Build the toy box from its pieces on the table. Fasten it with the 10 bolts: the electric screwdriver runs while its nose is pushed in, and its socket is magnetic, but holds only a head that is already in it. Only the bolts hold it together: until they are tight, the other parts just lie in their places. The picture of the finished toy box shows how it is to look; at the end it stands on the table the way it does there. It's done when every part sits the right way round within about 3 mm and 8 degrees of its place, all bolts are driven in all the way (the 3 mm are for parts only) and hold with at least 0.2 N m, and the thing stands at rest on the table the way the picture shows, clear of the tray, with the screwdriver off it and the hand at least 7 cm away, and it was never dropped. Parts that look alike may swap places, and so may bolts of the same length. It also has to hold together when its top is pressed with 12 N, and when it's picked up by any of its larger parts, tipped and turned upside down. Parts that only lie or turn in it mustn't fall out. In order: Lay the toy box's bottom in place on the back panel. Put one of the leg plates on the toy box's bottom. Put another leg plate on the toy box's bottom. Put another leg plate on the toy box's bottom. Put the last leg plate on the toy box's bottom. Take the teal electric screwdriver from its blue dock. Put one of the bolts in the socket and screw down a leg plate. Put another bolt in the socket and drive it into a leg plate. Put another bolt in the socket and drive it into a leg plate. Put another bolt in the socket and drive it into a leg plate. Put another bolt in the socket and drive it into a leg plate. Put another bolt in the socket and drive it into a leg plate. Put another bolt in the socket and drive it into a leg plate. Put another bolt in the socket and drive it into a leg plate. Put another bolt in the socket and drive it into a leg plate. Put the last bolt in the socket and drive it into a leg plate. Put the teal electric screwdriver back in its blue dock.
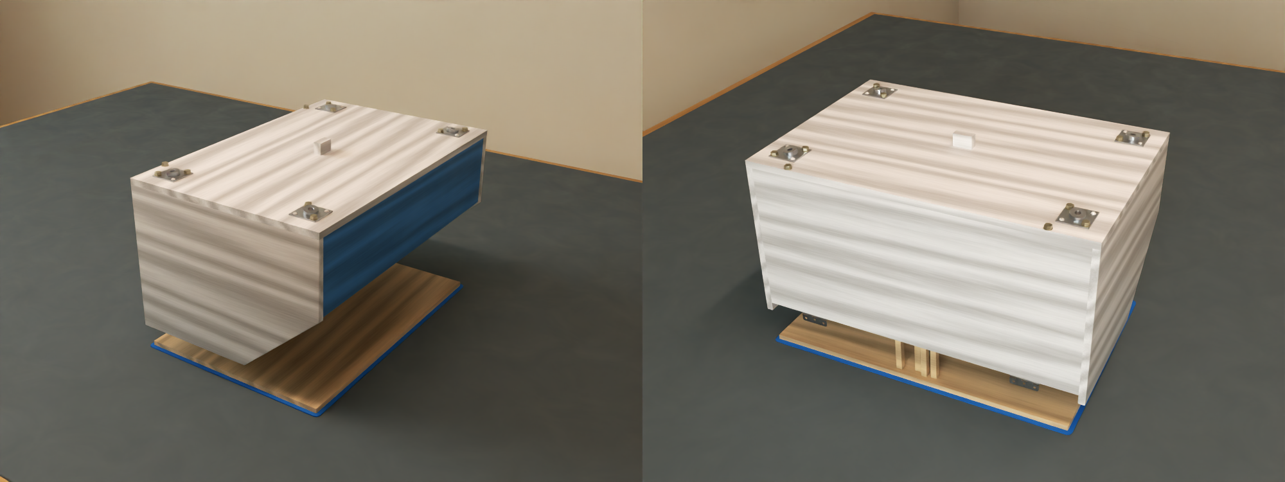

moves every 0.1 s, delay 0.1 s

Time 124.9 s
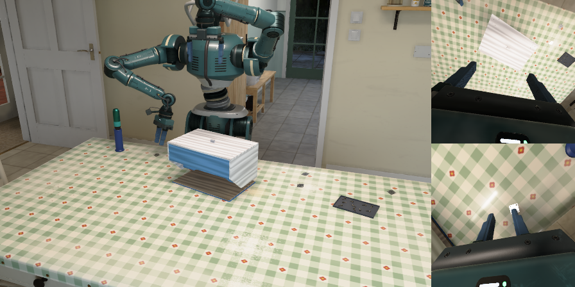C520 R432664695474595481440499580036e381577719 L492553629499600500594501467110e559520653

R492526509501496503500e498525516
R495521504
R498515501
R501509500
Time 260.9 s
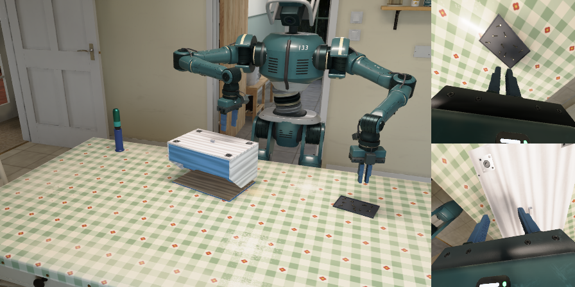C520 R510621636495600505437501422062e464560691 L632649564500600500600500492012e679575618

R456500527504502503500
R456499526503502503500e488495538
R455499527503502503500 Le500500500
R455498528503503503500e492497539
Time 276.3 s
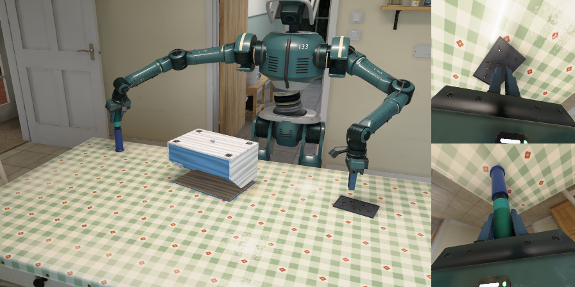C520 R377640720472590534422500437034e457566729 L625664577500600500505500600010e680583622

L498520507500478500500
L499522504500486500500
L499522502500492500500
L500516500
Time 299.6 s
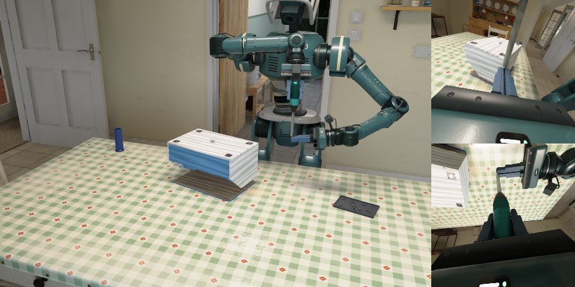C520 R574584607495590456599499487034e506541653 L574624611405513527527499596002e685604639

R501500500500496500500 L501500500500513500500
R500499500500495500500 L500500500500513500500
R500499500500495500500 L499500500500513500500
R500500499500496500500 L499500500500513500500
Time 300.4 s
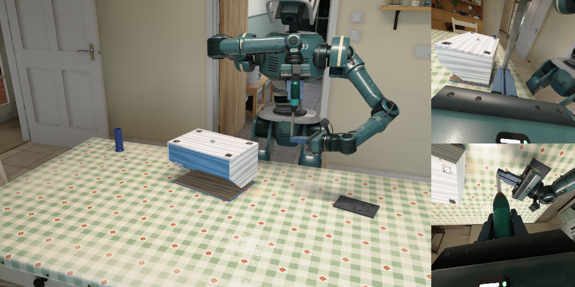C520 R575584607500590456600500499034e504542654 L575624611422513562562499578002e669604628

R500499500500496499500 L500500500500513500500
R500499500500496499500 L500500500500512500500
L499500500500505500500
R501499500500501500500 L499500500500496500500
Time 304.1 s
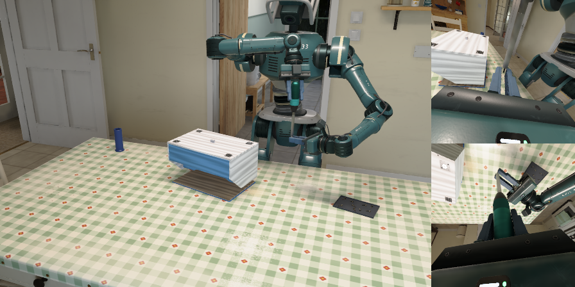C520 R575584607502590456600499504034e503543654 L575624611430513571571499570009e664603625

R499498501 L508499492501499497500
R498497502 L513501488502499494500
R496495503 L517504486505498487500
R493494504 L520508486509496479500
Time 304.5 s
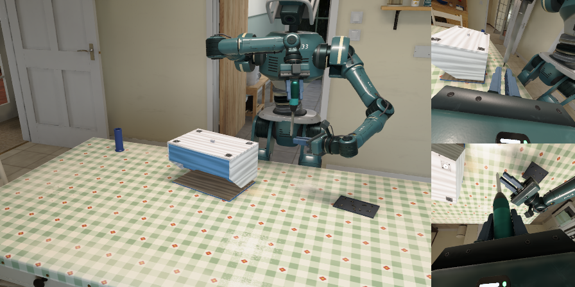C520 R574583608502590456600499504034e502542654 L580624606431517570569489571009e665600624

R487494507 L521512487512492471500
R479494510 L522515488514490465500
R473496512 L522516488515487462500
R469499514 L521516489514485462500
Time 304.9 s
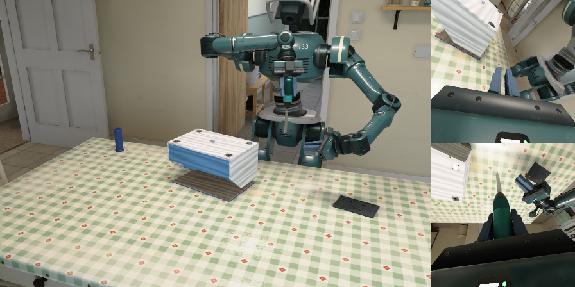C520 R566581611502590456600499504034e494542659 L589631601434536566543446573009e671594622

R466502516 L521517488514483463500
R464503516 L521517488513481464500
R464503515 L522517488512478465500e510482497
R466503513 L522517488512476465500
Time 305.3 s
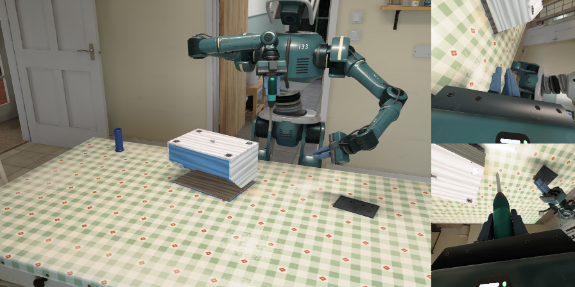C520 R551582618503590456600499504034e480544669 L598638595442558558486424563009e675587621

R471505512 L522516487511474466500
R476507510 L522515488509473468500
R480509508 L523514488508471469500
R483510506 L523515488507469470500
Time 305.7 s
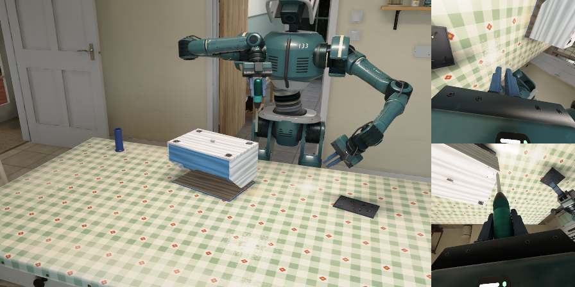C520 R540586622502590456600499504034e472547678 L608646590454575546431436534009e679581621

R487512505 L523516487505468472500
R491511503 L524516487504467473500
R495508502 L524515487503465474500
R498505502 L523514488501464476500
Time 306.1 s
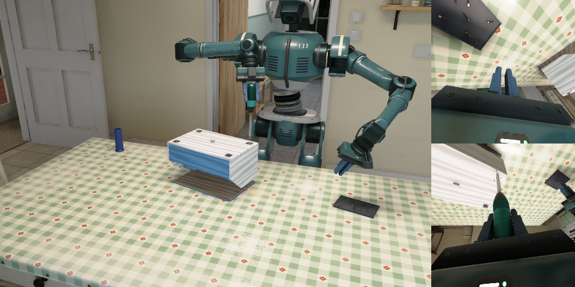C520 R536590624502590456600499504034e469550683 L618653584468589532405470489009e682577621

L523514488500463478500
L523513487498462479500
R500499500 L522513486496462481500
L522515487495462483500
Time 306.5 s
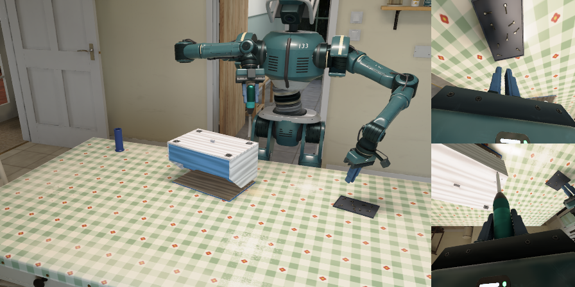C520 R536591624502590456600500504034e468551683 L629658578483597516421496439009e684575622

L520516489495466486500
L517517491494471489500
L514519493495476492500e498502498
L511520494496481494500
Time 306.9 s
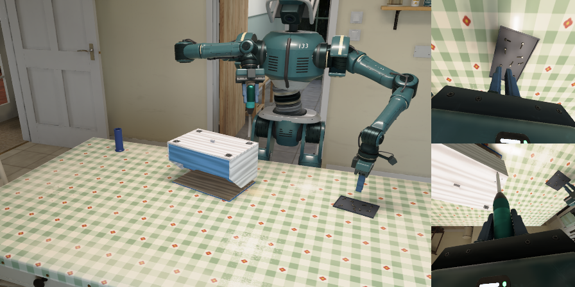C520 R536591624502590456600500504034e468551683 L637666575496600504455502411009e684576621

L507521495497487496500
L504522497498493498500
L501517499499497499500
L501511500
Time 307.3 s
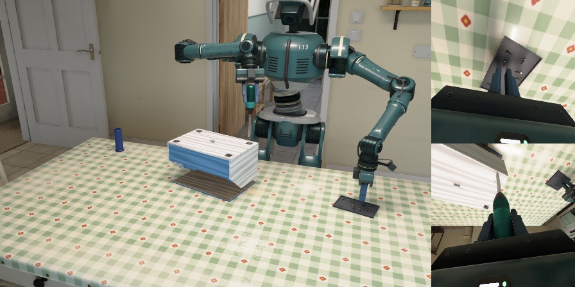C520 R536591624502590456600500504034e468551683 L639674573500600501467501406009e681579621

L500506500
hold
hold
hold
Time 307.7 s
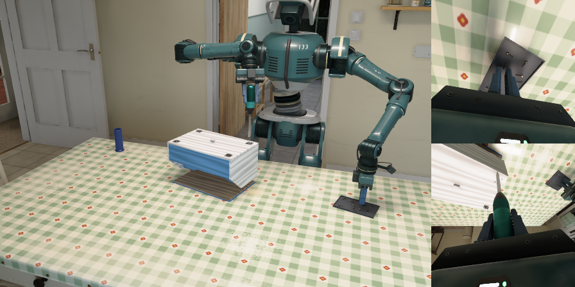C520 R536591624502590456600500504034e468551683 L639676573500600501467500406009e680580621

hold
hold
hold
hold
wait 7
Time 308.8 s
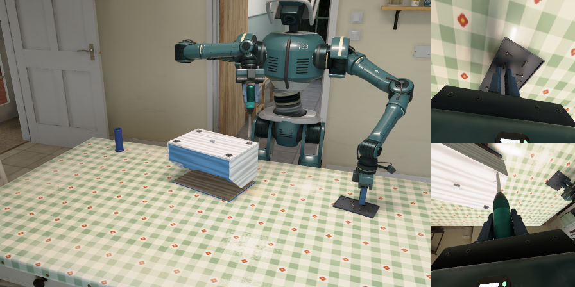C520 R536591624502590456600500504034e468551683 L639676573500600501467500406009e680580621

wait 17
R500500500
R501501500
R501502500
R501502500
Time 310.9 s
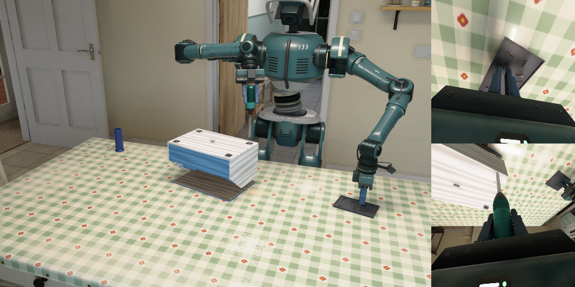C520 R536592624502590456600500504034e469552683 L639676573500600501467500406009e680580621

hold
R500500501
hold
R500500500
hold
R500500500
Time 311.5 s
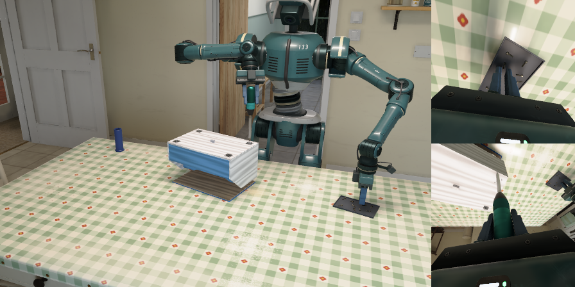C520 R536592624502590456600500504034e469552682 L639676573500600501467500406009e680580621

R500501501
R500502501
R500502500
R500503500
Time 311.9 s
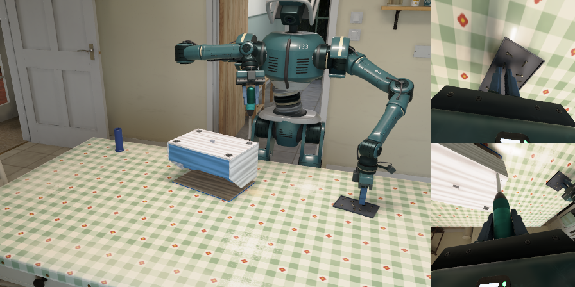C520 R536593624502590456600500504034e468553683 L639676573500600501467500406009e680580621

R500503500
R500503500
R500499500
hold
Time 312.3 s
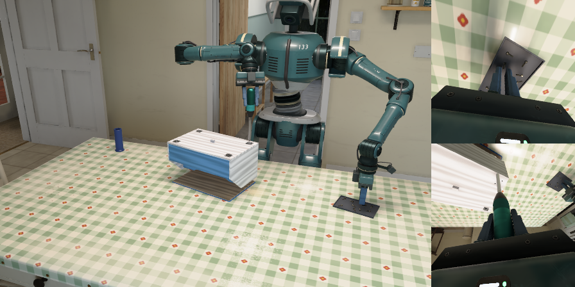C520 R536594624502590456600500504034e468553683 L639676573500600501467500406009e680580621

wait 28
R500500500
R500502500
R500504500
R500506500
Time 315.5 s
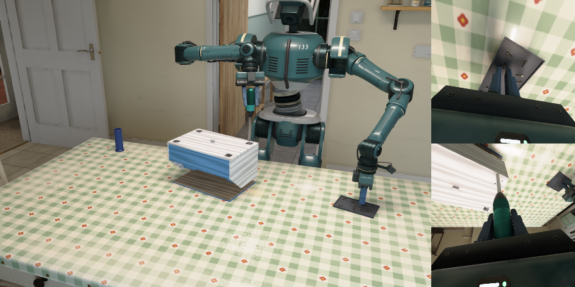C520 R536594624502590456600500504034e468553683 L639676573500600501467500406009e680580621

R500507500
hold
R500505499500499500500
hold
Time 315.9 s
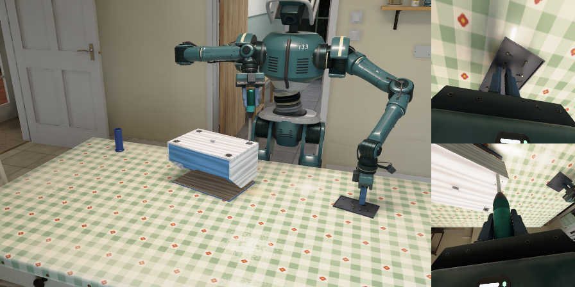C520 R536595624502590456600500504034e468554683 L639676573500600501467500406009e680580621

R500505500500500500500
hold
hold
hold
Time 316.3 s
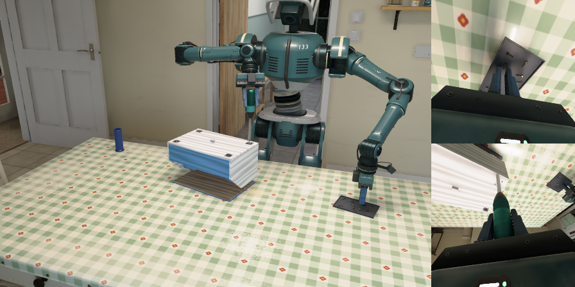C520 R536595624502590456600500505034e468554683 L639676573500600501467500406009e680580621

hold
R500505499
hold
R500505499
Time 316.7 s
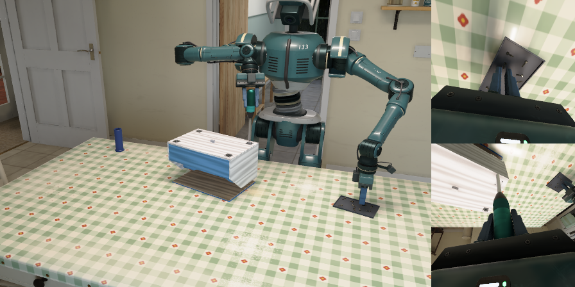C520 R536595624502590456600500505034e468554682 L639676573500600501467500406009e680580621

hold
hold
R500505500
hold
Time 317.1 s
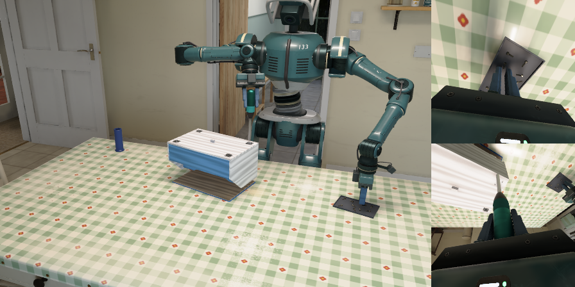C520 R536596624502590457600500505034e468554682 L639676573500600501467500406009e680580621

hold
hold
R499505500
hold
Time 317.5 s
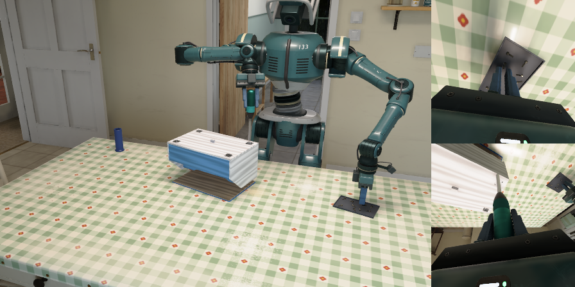C520 R536596624502590456600500505034e468554683 L639676573500600501467500406009e680580621

hold
hold
hold
R500505500
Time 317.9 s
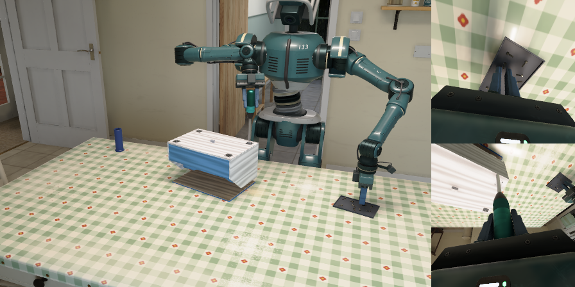C520 R536596624502590456600500505034e468554683 L639676573500600501467500406009e680580621

hold
hold
R500505500
hold
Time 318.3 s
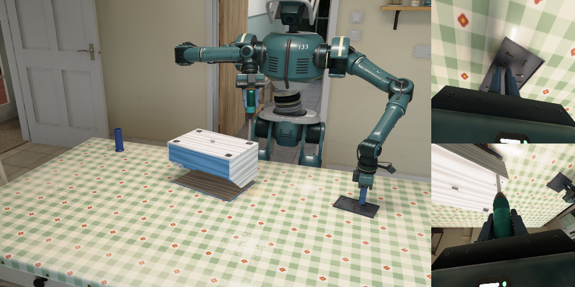C520 R536596624502590456600500505034e468554683 L639676573500600501467500406009e680580621

R499506500
hold
R500505500
hold
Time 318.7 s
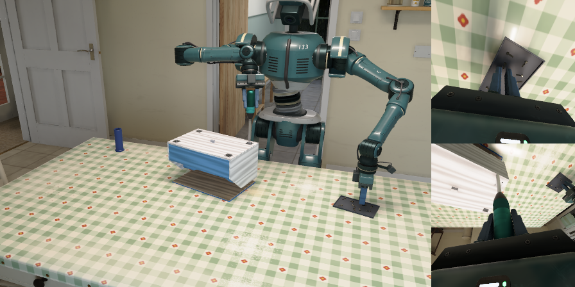C520 R536596624502590456600500505034e468554683 L639676573500600501467500406009e680580621

hold
hold
hold
hold
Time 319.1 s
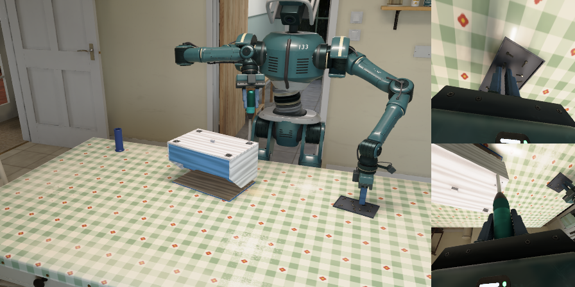C520 R536596624502590456600500505034e468554683 L639676573500600501467500406009e680580621

hold
hold
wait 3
R500503500
R500501500
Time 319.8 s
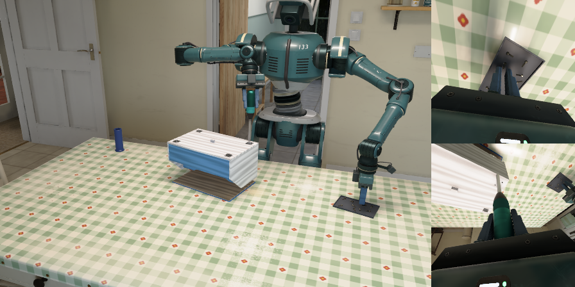C520 R536596624502590456600500505034e468554683 L639676573500600501467500406009e680580621

R500499500
R500497499
R499495499
R499491500
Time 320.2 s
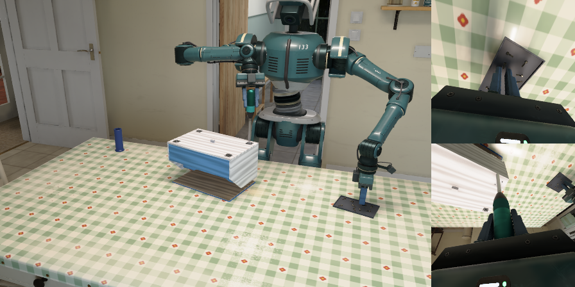C520 R536595624502590457600500505034e468554683 L639676573500600501467500406009e680580621

R499488500
R500490500
R500493500
R500495500
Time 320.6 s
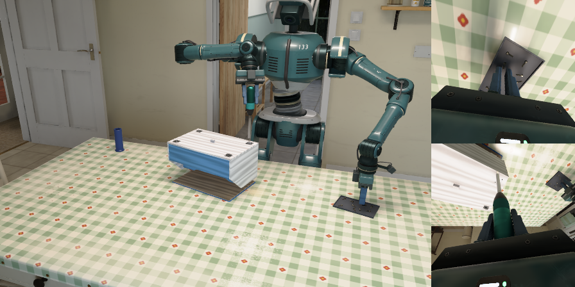C520 R535592624502590456600500505034e468552683 L639676573500600501467500406009e680580621

hold
hold
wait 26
L501501500
L501503499
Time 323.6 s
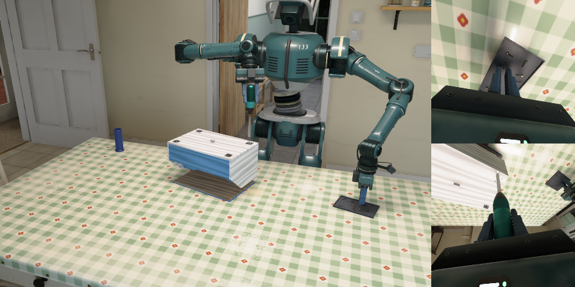C520 R535591623502590456600500505034e468551683 L639676573500600501467500406009e680580621

L501505499
L501506499
L501505500
L500503500
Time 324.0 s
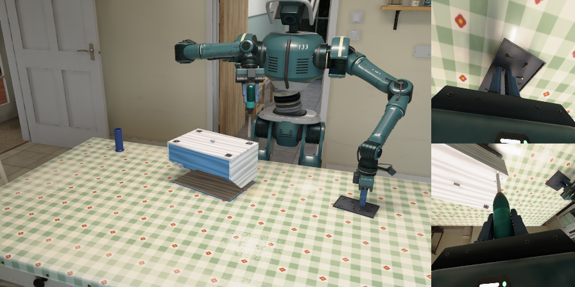C520 R535591623502590456600500505034e468551683 L639678573500600501467501406009e679582621

L500502500
hold
L500501500500500500497
hold
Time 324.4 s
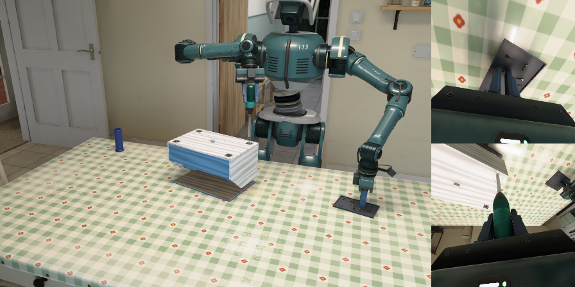C520 R535591624502590456600500505034e468551683 L639679573500600500467500406005e679582620

hold
L500501501500500500497
hold
hold
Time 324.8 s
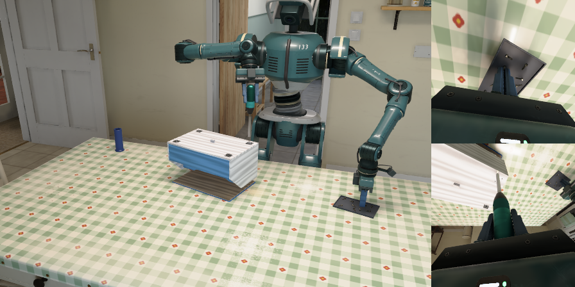C520 R535591624502590456600500505034e468551683 L639679573500600500467500406002e679582620

L501501500500500500507
hold
hold
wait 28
R500497501 L500498500
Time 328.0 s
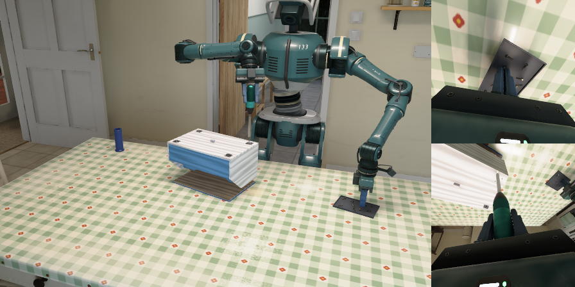C520 R535591624502590456600500505034e468551683 L639679573500600500467500406002e679582620

R501494501 L500494501
R505491499 L499486501501501500500
R511489496500501500500 L498479501501503501500
R520488491500502500500 L494477503503510503500
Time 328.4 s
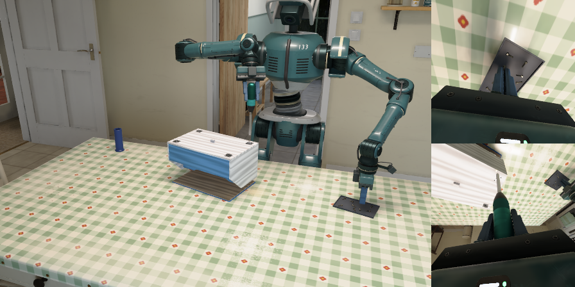C520 R538588623502590456600500504034e470550680 L639673573499600501465501406002e681579621

R529488487500503500500 L490478506505517505500
R537489484500503500500 L484481508507526508500
R540490483500503500500 L480485512508534510500
R541491483499503500500 L476488515508539513500
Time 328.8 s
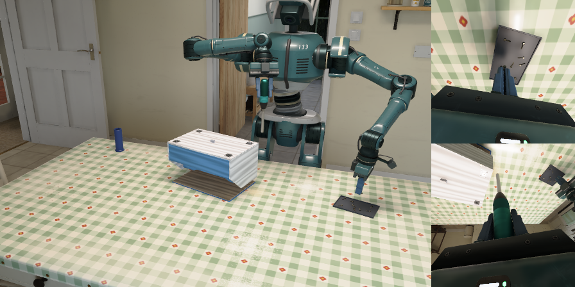C520 R552583616500590457600500500034e483545667 L632665576491599512433503426002e682577620

R540493484499503500500 L475488515508540516500
R537495486500503500500 L475488515507540519500
R533498487500503500500 L474488516505540521500
R527502489 L475488516503540522500
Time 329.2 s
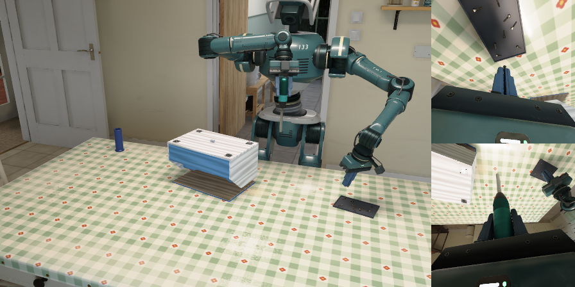C520 R568582610498590457600500495034e498542656 L621660583478593531404485475002e679579619

R520505491499501500500 L474488516502539524500
R513505494 L474488516501537526500
R508503496500501499500 L474488516500536527500
L475487515498534529500
